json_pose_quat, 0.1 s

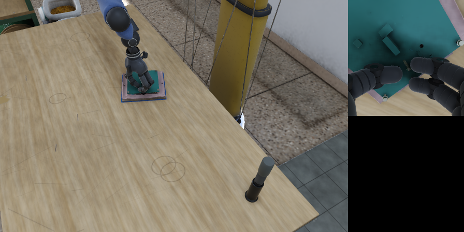R 570 159 805, -4 7 -100, -43 90 8, 9, tips 0 -16 159, 15 15 160, -15 15 160. Base. Camera 895 1081 1696, -32 -58 -75, -88 48 1
{"arm": {"position": [0.570, 0.159, 0.805], "rotation": [0.012, 0.221, -0.974, -0.041], "gripper": 0.009, "thumb": [0.000, -0.016, 0.159], "index": [0.015, 0.015, 0.160], "middle": [-0.015, 0.015, 0.160]}, "base": [0.000, 0.000, 0.000]}

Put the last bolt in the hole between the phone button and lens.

{"arm": {"position": [0.569, 0.160, 0.804], "thumb": [0.000, -0.017, 0.159]}}
